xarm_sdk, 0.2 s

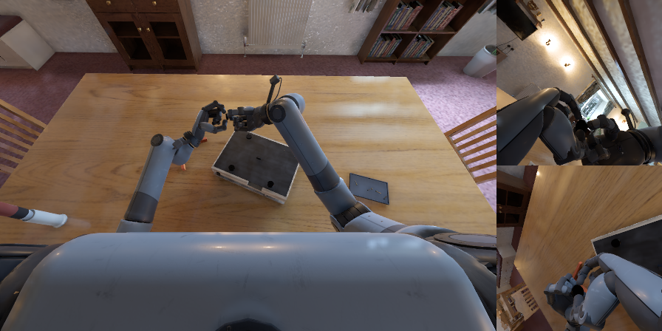R 537 73 208, 0 100 0, 34 0 -94, 8, tips 17 28 107, 25 62 109, 6 44 71, -13 40 63. L 543 74 207, 12 -99 6, -93 -13 -34, 9, tips 17 -27 107, 25 -61 109, 6 -44 71, -13 -41 63. Base. Head 0 62. Camera 114 0 650, 47 0 -88, 0 -100 0
right.set_servo_cartesian([537.3, 73.2, 207.7, -90.2, -20.0, 0.2])
right.set_gripper_position(71)
right.move_thumb(17.3, 28.4, 107.1)
right.move_index(25.3, 62.0, 109.1)
right.move_middle(5.6, 43.8, 71.1)
right.move_ring(-13.2, 40.5, 63.2)
left.set_servo_cartesian([543.3, 74.2, 207.4, -80.2, -69.9, 177.9])
left.set_gripper_position(81)
left.move_thumb(17.4, -27.1, 107.5)
left.move_index(25.2, -61.2, 108.9)
left.move_middle(5.6, -44.2, 70.8)
left.move_ring(-13.2, -40.6, 63.0)
base.move(0.0, 0.0, 0.0)
head.move(0.0, 62.2)

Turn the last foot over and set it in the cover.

right.set_servo_cartesian([537.2, 73.5, 207.7, -90.2, -20.0, 0.2])
right.set_gripper_position(105)
right.move_thumb(17.3, 25.4, 107.1)
right.move_index(25.3, 65.0, 109.1)
right.move_middle(5.6, 43.7, 71.0)
right.move_ring(-13.1, 40.5, 63.5)
left.set_servo_cartesian([543.3, 74.1, 207.3, -80.2, -69.9, 177.8])
left.set_gripper_position(70)
left.move_thumb(17.5, -26.9, 107.4)
left.move_index(25.3, -59.6, 108.5)
left.move_middle(5.6, -44.2, 70.7)
left.move_ring(-13.2, -40.6, 63.5)
base.move(-0.1, 0.0, 0.0)
